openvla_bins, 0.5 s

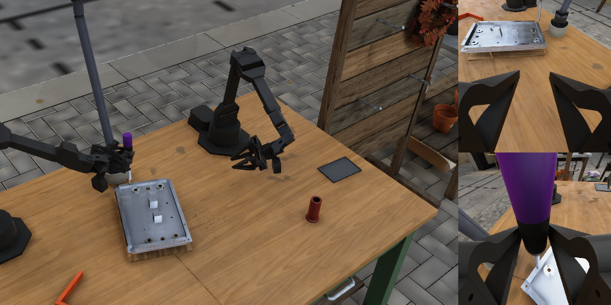R -337 0 1936, 48 -17 86, 84 38 -39, 31. L 21 37 2002, -89 41 21, -12 -63 77, 40. Camera 2194, 7 -78 -63

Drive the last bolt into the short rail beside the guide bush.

127 132 131 128 128 128 80 128 128 128 128 128 128 153
